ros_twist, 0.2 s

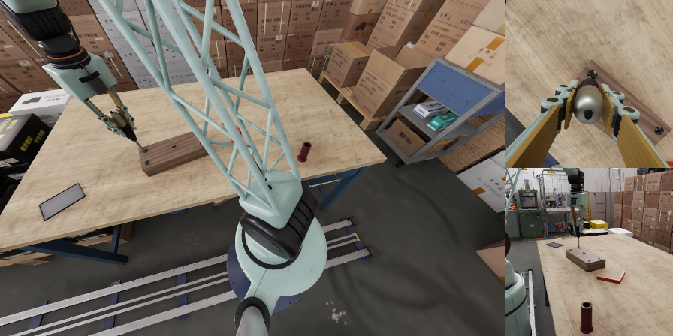R 706 -33 216, 4 1 -100, 0 -100 -1, 35. Base. Camera 16 148 668, 29 -49 -82, -86 -51 0

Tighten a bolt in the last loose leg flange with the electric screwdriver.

twist: {linear: {x: 0.000, y: 0.000, z: 0.000}, angular: {x: 0.00, y: 0.00, z: 0.00}}
gripper: {position: 0.023}
cmd_vel: {linear: {x: 0.000, y: 0.000}, angular: {z: 0.00}}
